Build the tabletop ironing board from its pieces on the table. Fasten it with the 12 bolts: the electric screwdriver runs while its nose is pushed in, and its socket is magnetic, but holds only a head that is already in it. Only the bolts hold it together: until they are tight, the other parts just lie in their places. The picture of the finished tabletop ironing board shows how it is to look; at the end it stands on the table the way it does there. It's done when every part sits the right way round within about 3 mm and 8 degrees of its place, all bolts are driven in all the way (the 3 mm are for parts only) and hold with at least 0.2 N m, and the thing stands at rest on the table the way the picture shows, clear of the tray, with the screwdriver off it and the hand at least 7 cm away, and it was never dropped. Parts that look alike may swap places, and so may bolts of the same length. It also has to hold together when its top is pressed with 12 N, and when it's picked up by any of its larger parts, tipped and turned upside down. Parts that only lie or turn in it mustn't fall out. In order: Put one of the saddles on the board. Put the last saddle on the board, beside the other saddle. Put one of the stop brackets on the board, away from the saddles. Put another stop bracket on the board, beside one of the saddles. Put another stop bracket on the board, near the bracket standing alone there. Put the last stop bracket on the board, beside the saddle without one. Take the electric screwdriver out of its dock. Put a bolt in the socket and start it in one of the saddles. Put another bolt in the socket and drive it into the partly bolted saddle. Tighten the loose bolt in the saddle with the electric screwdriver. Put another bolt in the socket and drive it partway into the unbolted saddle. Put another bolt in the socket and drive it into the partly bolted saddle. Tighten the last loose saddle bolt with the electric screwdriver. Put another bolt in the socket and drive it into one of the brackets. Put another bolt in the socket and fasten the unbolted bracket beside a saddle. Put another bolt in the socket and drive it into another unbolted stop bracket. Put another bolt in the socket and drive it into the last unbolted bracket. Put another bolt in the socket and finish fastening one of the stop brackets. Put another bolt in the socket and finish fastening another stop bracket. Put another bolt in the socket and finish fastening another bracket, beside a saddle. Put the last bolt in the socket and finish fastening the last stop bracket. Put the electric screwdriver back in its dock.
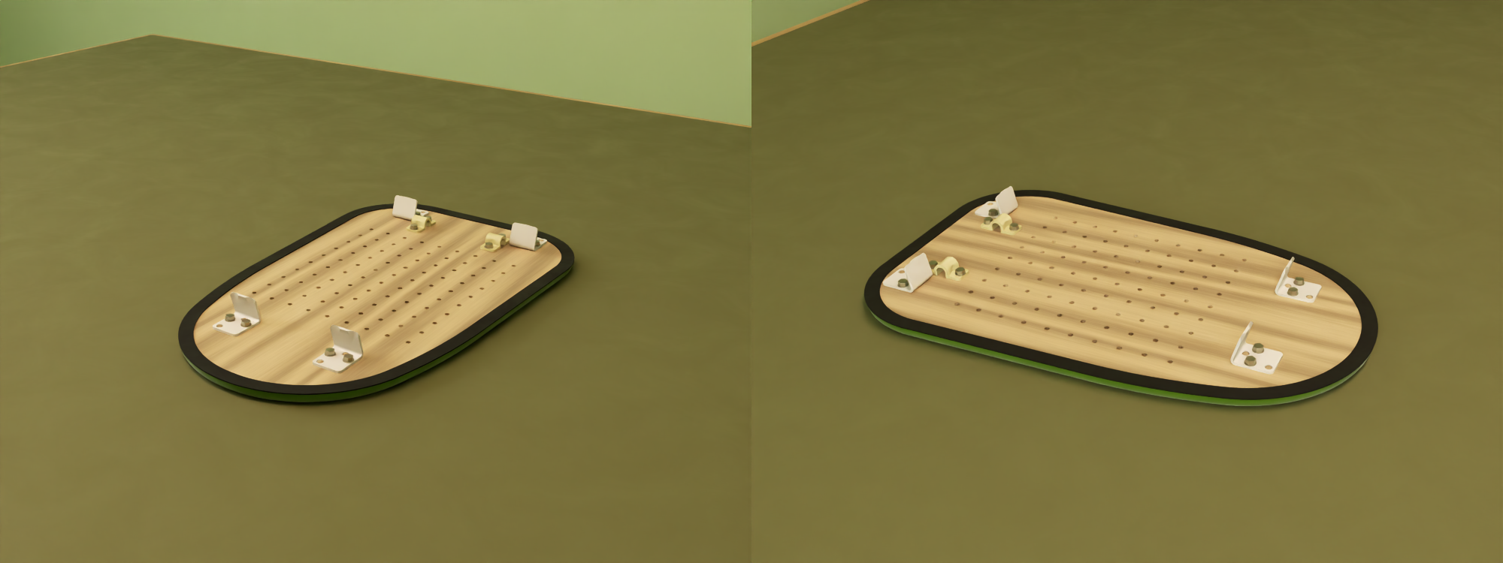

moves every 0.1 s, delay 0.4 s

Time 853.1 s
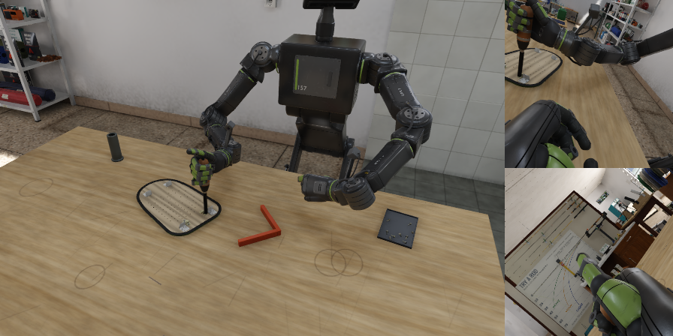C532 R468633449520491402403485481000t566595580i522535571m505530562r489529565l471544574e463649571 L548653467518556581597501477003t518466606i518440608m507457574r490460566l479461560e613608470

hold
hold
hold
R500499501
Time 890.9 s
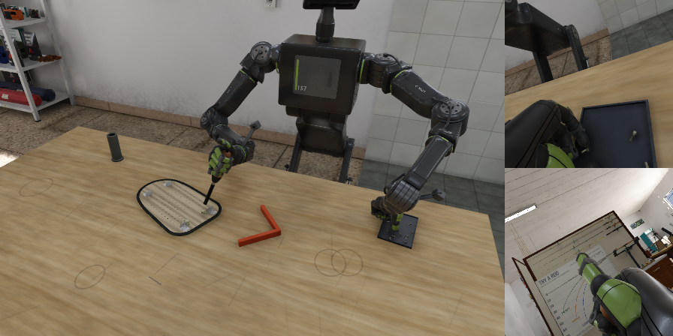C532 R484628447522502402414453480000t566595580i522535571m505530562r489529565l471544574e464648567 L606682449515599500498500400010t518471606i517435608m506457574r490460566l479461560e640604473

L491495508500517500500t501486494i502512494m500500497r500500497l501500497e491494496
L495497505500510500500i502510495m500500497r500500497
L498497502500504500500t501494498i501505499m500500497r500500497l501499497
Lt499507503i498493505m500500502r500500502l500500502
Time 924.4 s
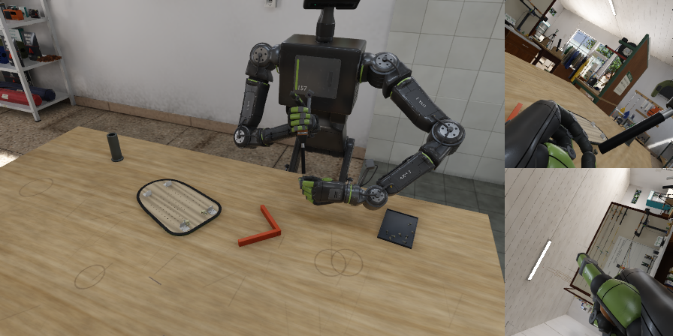C532 R543601480534452419406479473000t566595580i522535571m505530562r489529565l471544574e497664563 L539654474436512576576524561000t518459606i519446607m507456566r490458559l479459554e647624482

hold
hold
hold
hold
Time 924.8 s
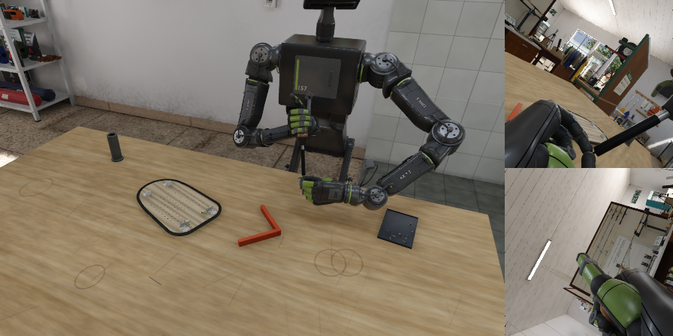C532 R543602480534452419406479473000t566595580i522535571m505530562r489529565l471544574e496664563 L539654474436512576576524561000t518459606i519446607m507456566r490458559l479459554e647624482

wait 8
L500498501499499500500
L500498502499495502500
L501499502499489505500
L501500502500488505500t501498499
Rr500502495 L500499502500492503500
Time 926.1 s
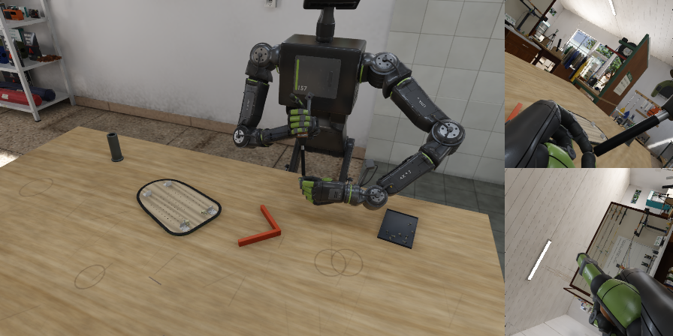C532 R543602480533452419406479473000t566595580i522535571m505530562r489529565l471544574e496664563 L539654474435512575576524561000t518459606i519446607m507456566r490458559l479459554e647624483

L499499501500501499500
R499498501 L498499501500511496500
Rm500502496 L497498500501516493500
L498498499501517492500
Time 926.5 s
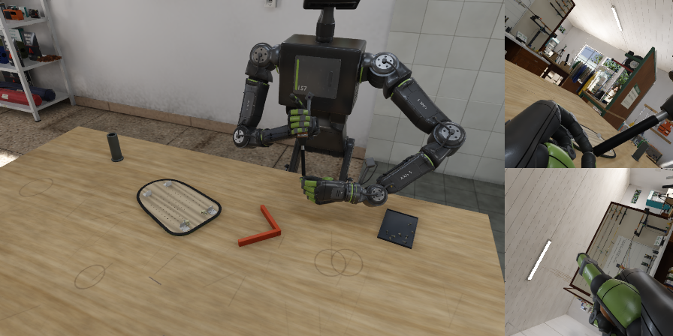C532 R543602480534452419406479473000t566595580i522535571m505530562r489529565l471544574e496664563 L539654474425508566565528570000t518459606i519446607m507456566r490458559l479459554e652629487

L499498500501514494500
Ri500500496 L499498501500511495500
L499500501500507497500
L499502501500502499500
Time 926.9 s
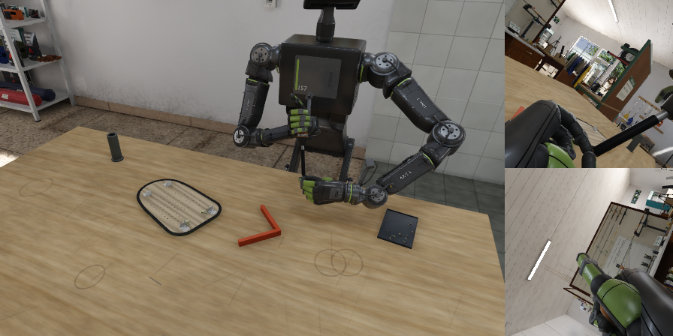C532 R543602480533452419406479473000t566595580i522535571m505530562r489529564l471544574e496664563 L538654474437513577577523559000t518459606i519446607m507456566r490458559l479459554e645623481

L500504500499496501500
L501504499499492503500
L501505499499490504500
L501505498499490505500
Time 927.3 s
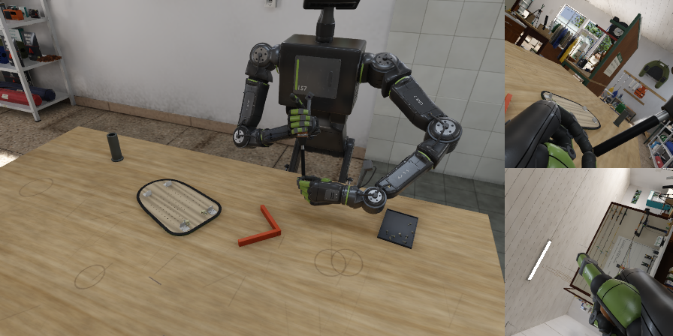C532 R543602480534452419406479473000t566595580i521534570m505530562r489529564l471544574e496664563 L539654474449515585586518548000t518459606i519446607m507456566r490458559l479459554e641621478

L500503499500493503500t499499500i500501500
L500501500500497501500
L499497501499502499500
Li500502499
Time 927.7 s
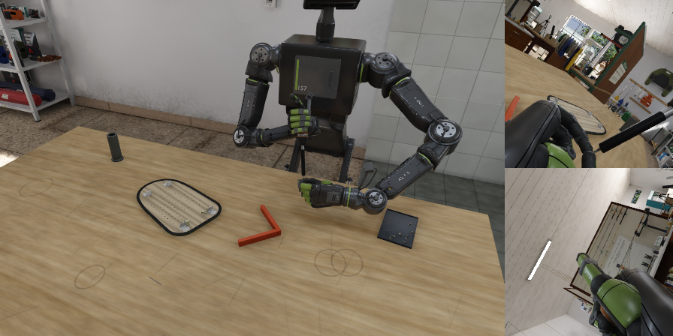C532 R543602480534452419406479473000t566595580i521534570m505530561r489529564l471544574e496664563 L539657473439514578579522557000t519458605i519447607m507456566r490458559l479459554e645625482

L499498502500501500500
hold
hold
hold
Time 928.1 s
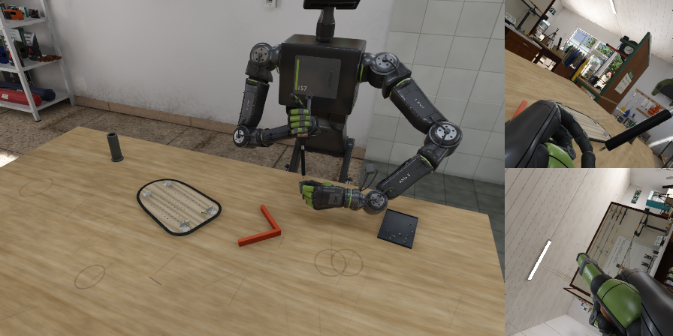C532 R543602480534452419406479473000t566595580i521534570m505530561r489529564l471544574e496664563 L539657472437513577577523559000t518458606i519447607m507456566r490458559l479459554e645625482

hold
hold
hold
hold
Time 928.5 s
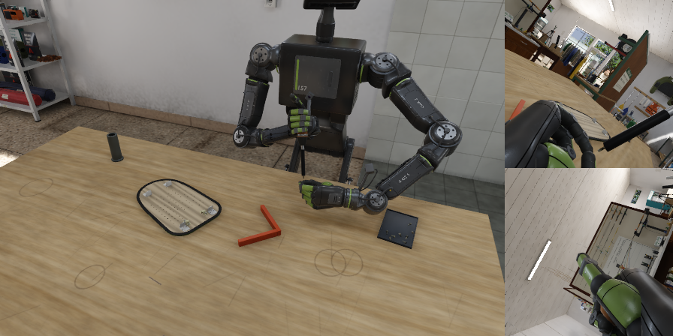C532 R543602480534452419406479473000t566595580i521534570m505530561r489529564l471544574e496664563 L539657473437513577577523559000t518458606i519448607m507456566r490458559l479459554e645625482

hold
hold
hold
hold
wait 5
